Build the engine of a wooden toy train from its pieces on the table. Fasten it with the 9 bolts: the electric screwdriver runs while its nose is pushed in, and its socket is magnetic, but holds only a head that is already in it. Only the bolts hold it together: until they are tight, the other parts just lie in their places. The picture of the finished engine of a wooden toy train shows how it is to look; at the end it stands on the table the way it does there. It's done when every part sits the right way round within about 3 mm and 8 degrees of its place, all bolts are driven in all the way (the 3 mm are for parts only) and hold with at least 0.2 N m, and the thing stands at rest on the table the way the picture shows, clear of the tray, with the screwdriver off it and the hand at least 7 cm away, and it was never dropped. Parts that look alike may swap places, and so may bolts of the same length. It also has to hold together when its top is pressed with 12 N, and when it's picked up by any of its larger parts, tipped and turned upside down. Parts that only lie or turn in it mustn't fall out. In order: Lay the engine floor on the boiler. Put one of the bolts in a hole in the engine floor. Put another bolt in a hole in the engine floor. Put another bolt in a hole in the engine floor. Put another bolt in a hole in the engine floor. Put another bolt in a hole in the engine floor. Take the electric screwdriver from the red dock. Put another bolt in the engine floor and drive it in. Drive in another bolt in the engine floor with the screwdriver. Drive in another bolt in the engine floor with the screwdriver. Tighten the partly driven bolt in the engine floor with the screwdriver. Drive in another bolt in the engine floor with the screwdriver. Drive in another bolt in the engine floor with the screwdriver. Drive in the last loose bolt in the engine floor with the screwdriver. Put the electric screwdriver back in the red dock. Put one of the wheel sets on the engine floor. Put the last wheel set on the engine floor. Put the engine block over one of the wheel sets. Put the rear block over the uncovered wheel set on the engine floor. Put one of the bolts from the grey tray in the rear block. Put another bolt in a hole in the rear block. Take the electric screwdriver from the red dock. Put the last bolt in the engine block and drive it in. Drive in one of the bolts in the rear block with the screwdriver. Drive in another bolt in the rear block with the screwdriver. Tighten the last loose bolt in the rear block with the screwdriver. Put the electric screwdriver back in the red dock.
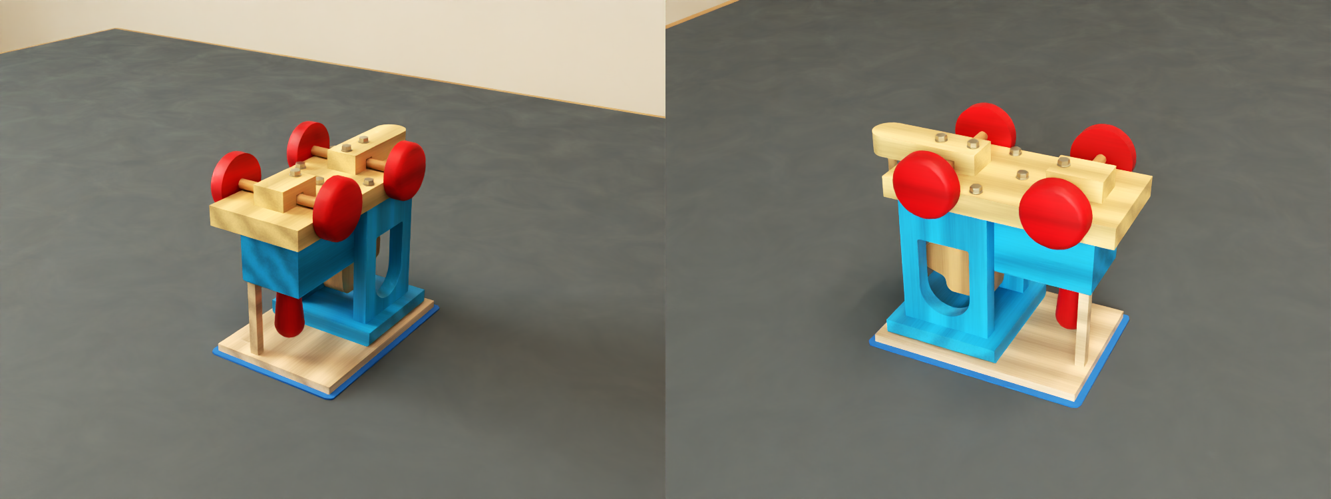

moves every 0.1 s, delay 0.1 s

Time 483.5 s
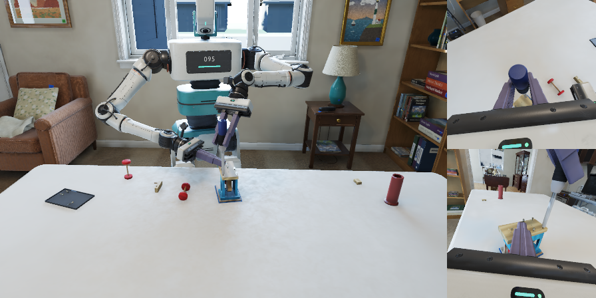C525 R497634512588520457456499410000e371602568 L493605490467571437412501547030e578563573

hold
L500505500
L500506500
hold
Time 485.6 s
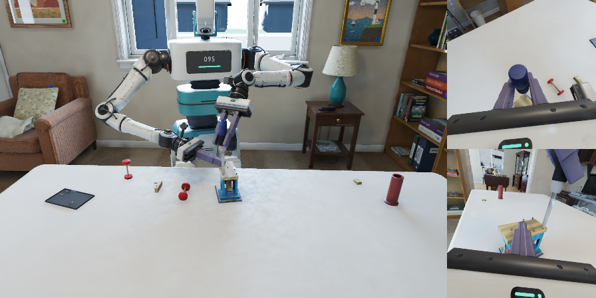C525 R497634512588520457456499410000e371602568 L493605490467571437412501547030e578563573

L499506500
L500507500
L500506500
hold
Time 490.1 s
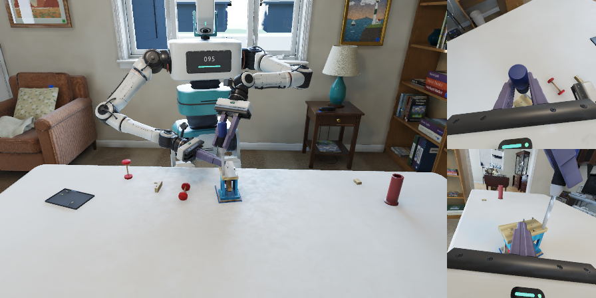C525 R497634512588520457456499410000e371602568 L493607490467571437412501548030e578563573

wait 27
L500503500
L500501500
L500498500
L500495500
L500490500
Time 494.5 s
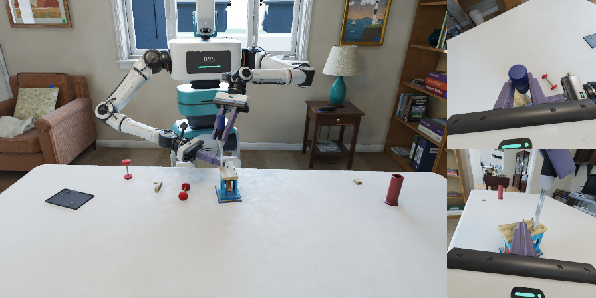C525 R497634512588520457456499410000e371602568 L492603499467571438412501548030e580562575

L500506500
L500506500
L500507500
hold
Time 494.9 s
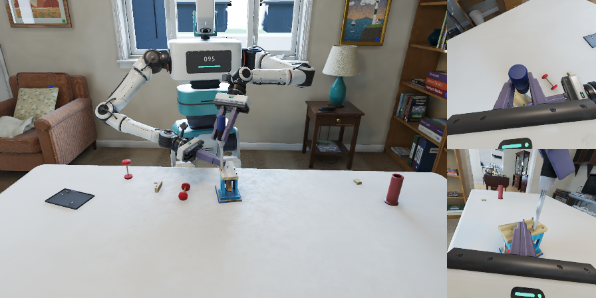C525 R497634512588520457456499410000e371602568 L492604498467571437412501548030e580563575

L501506499
hold
L501506500
hold
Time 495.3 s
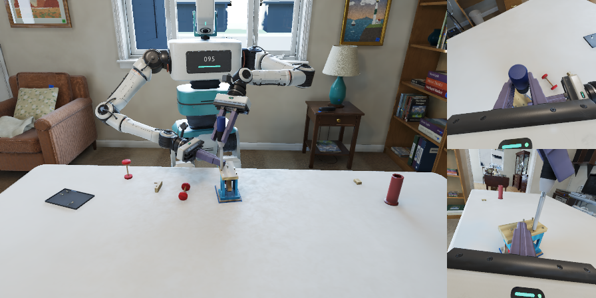C525 R497634512588520457456499410000e371602568 L492605498467571438412501548030e580563575

hold
hold
hold
hold
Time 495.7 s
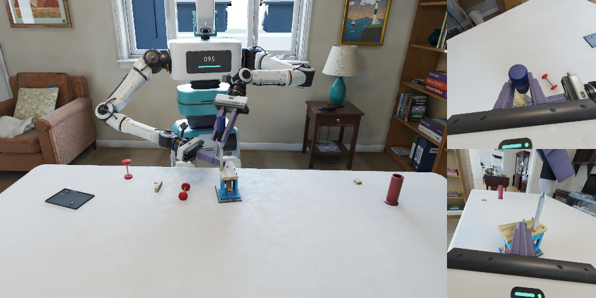C525 R497634512588520457456499410000e371602568 L492605499467571438412501548030e580563575

hold
hold
L501506500
hold
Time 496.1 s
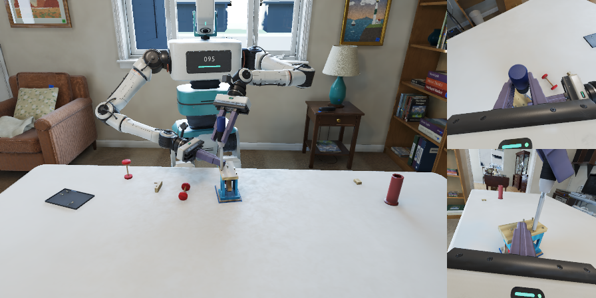C525 R497634512588520457456499410000e371602568 L492605499467571438412501548030e580563576

hold
L501506500
hold
L500507499
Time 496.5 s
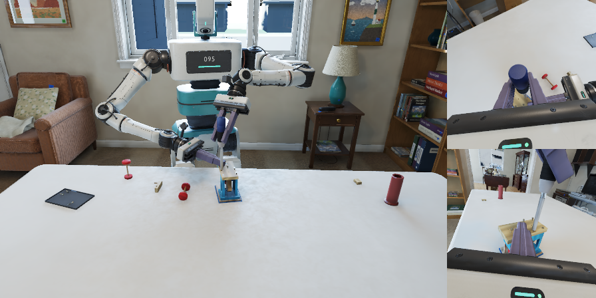C525 R497634512588520457456499410000e371602568 L492605499467571438412501548030e580563576

hold
L501506500
L501506500
hold
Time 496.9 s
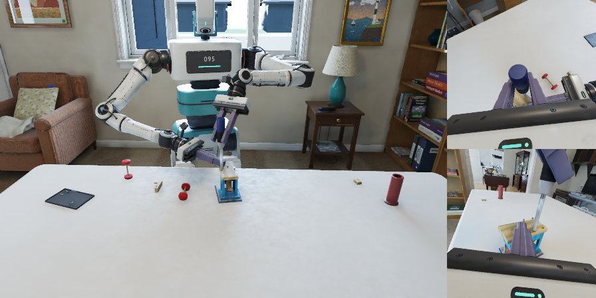C525 R497634512588520457456499410000e371602568 L492605499467571438412501548030e580563576

hold
L501507500
hold
hold
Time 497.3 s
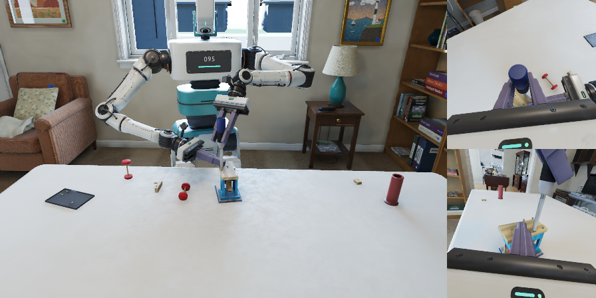C525 R497634512588520457456499410000e371602568 L492606499467571438412501548030e580563576

hold
L500507500
hold
hold
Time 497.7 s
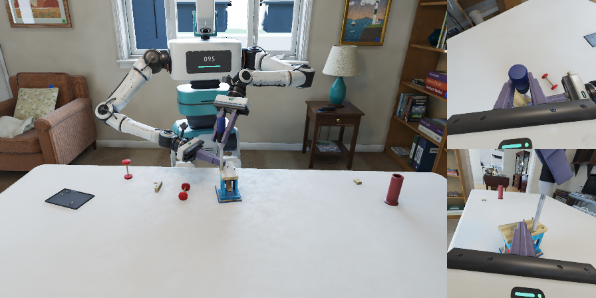C525 R497634512588520457456499410000e371602568 L492606499467571437412501548030e580563575

hold
hold
L501507500
hold
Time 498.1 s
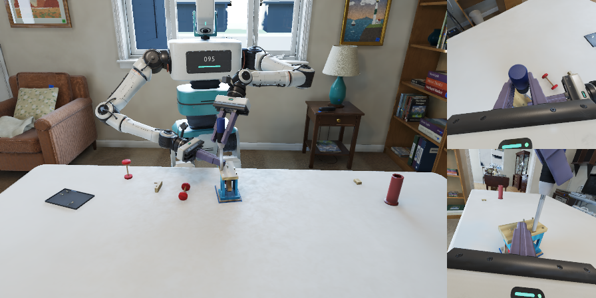C525 R497634512588520457456499410000e371602568 L492606499467571437412501548030e580563575

hold
hold
hold
L501507500
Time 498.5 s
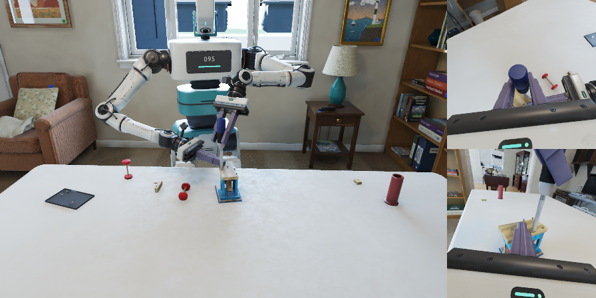C525 R497634512588520457456499410000e371602568 L492606499467571437412501548030e580564576

hold
hold
L501507500
hold
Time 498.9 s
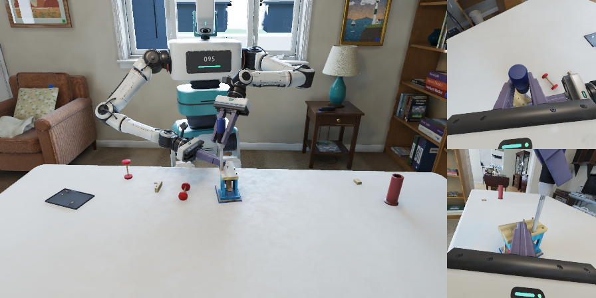C525 R497634512588520457456499410000e371602568 L492606499467571437412501548030e580564576

hold
hold
hold
hold
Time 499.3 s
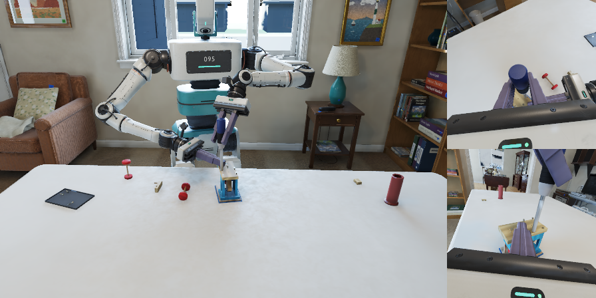C525 R497634512588520457456499410000e371602568 L492606499467571437412501548030e580564576

hold
hold
hold
hold
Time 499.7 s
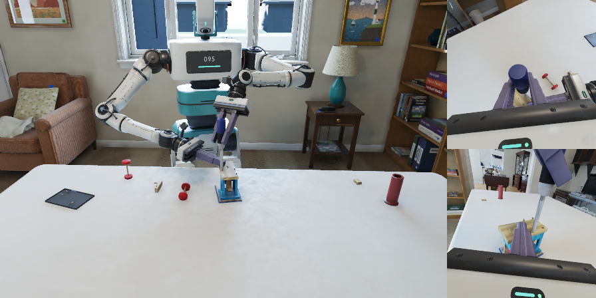C525 R497634512588520457456499410000e371602568 L492606499467571437412501547030e580564576

hold
hold
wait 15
L500504500
L500502500
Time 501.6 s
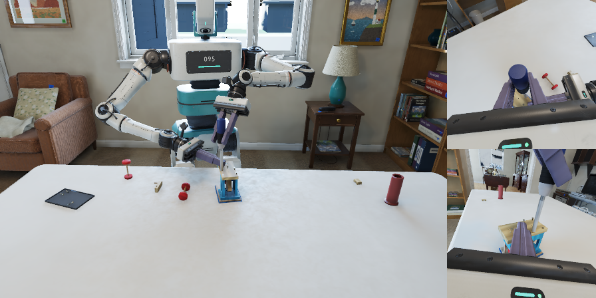C525 R497634512588520457456499410000e371602568 L492606499467571437412501548030e580564576

L501499500
L501495500
L501489500
L500480500
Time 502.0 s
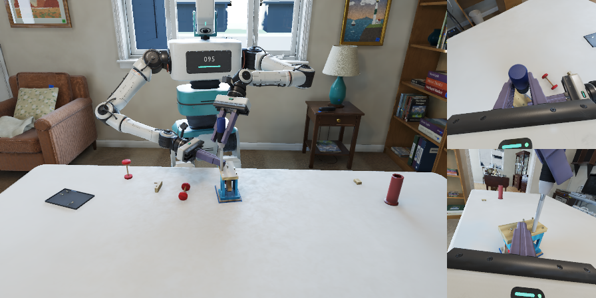C525 R497634512588520457456499410000e371602568 L492606498467571438412501548030e581563576

L500476503
L501476506
L504482514
L507492524
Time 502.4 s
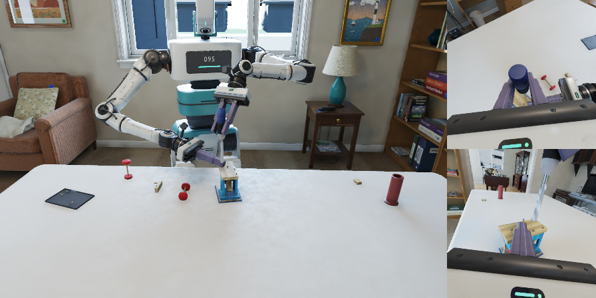C525 R497634512588520457456499410000e371602568 L492596500467571438412501548030e581558575

L508501527
L508507525
L505515516
L502520506
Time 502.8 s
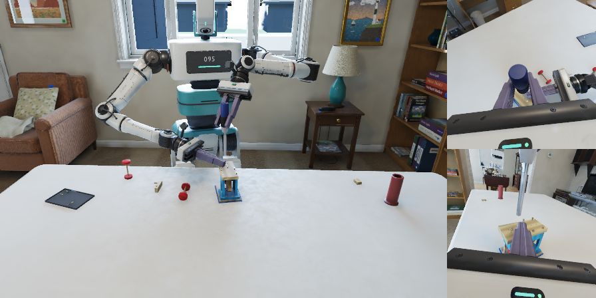C525 R497634512588520457456499410000e371602568 L495596512467571438412501548030e587559581

L500519501
L500513500
L501508500
L501504500
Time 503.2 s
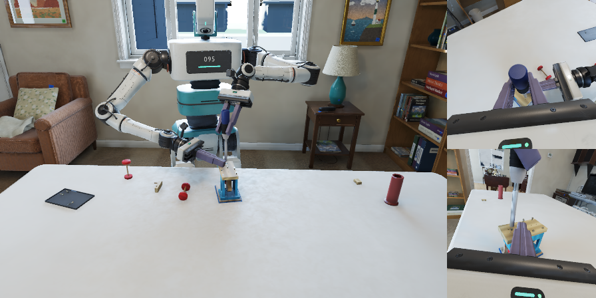C525 R497634512588520457456499410000e371602568 L496604512467571438412501548030e588562582

L500503500
L500503500
L500503500
L500504500
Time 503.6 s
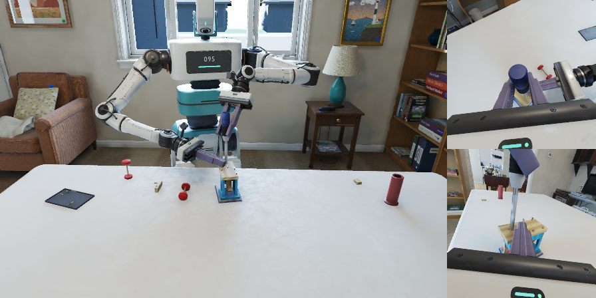C525 R497634512588520457456499410000e371602568 L496605512467571438412501548030e588563582

L501505500
L501506500
L501506500
L500507499
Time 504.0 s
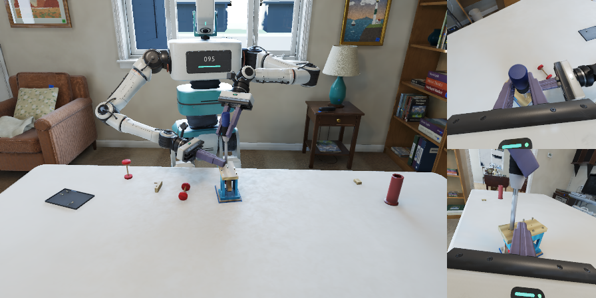C525 R497634512588520457456499410000e371602568 L496605512467571438412501548030e588563582

hold
hold
hold
hold
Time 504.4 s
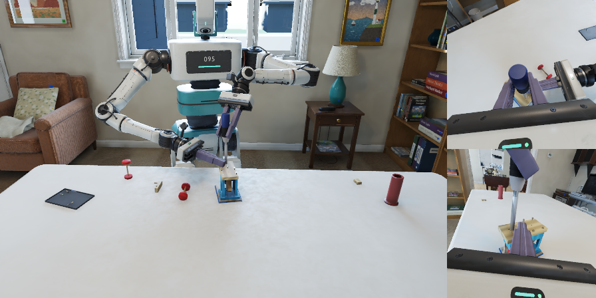C525 R497634512588520457456499410000e371602568 L496606512467571438412501548030e588564582

hold
L501504500
hold
hold
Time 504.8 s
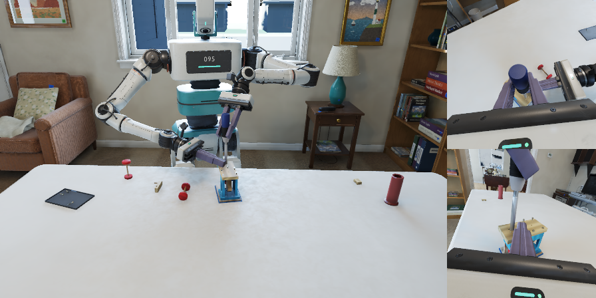C525 R497634512588520457456499410000e371602568 L496606512467571438412501548030e588564582

L501505500
hold
hold
hold
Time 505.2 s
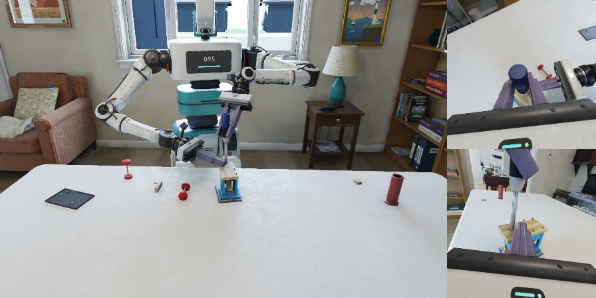C525 R497634512588520457456499410000e371602568 L496606512467571438412501548030e588564582

hold
L501505500
hold
L501505500
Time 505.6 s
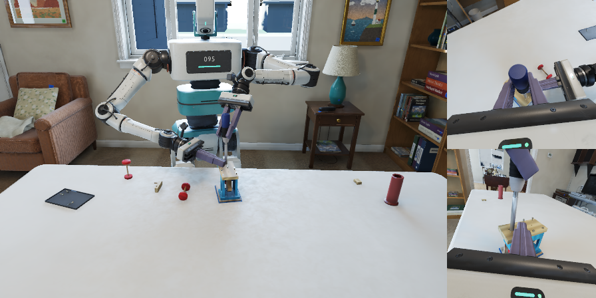C525 R497634512588520457456499410000e371602568 L496606512467571438412501548030e588564582

L501505500
hold
hold
hold
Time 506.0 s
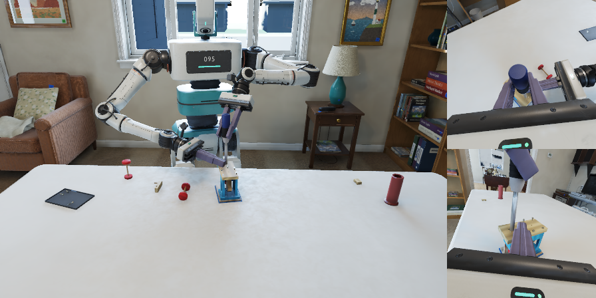C525 R497634512588520457456499410000e371602568 L496606512467571437412501548030e588564582

L501506500
L500506500
L500506500
L500506500
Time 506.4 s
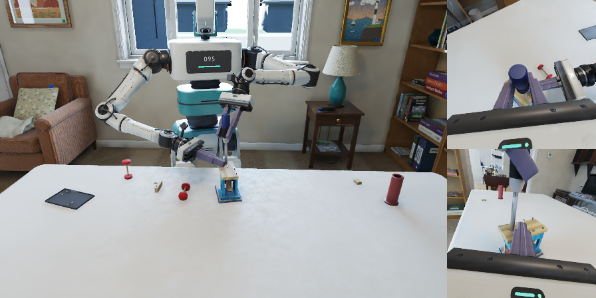C525 R497634512588520457456499410000e371602568 L496606512467571438412501548030e588564582

hold
hold
hold
hold
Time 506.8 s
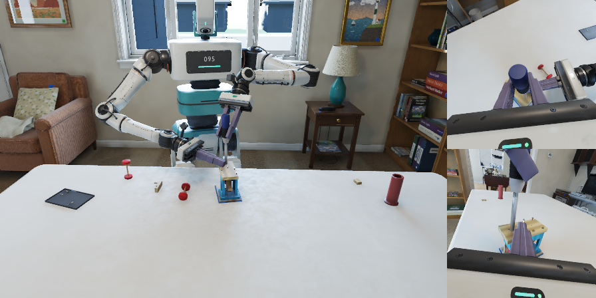C525 R497634512588520457456499410000e371602568 L496607512467571438412501548030e588564582

hold
hold
hold
hold
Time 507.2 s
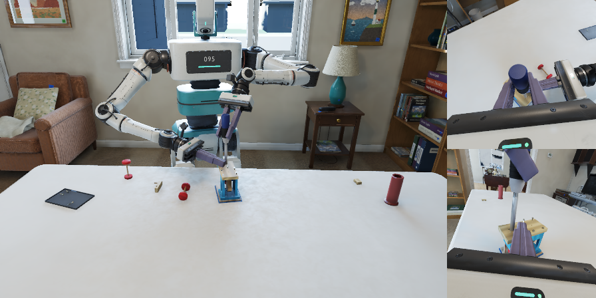C525 R497634512588520457456499410000e371602568 L496607512467571438412501548030e588564582

hold
hold
hold
hold
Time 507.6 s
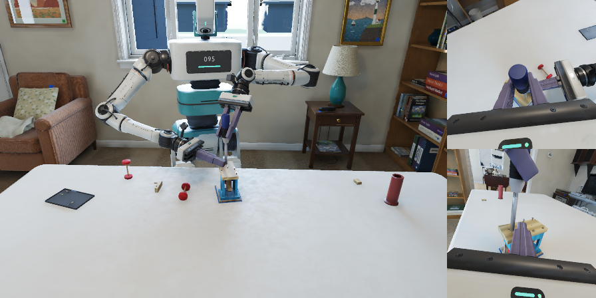C525 R497634512588520457456499410000e371602568 L496607512467571438412501548030e588564582

hold
hold
hold
hold
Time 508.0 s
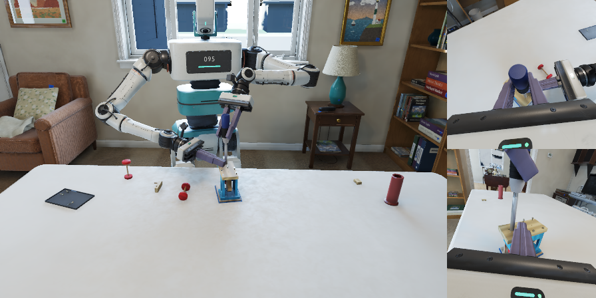C525 R497634512588520457456499410000e371602568 L496607512467571438412501548030e588564582

hold
hold
hold
hold
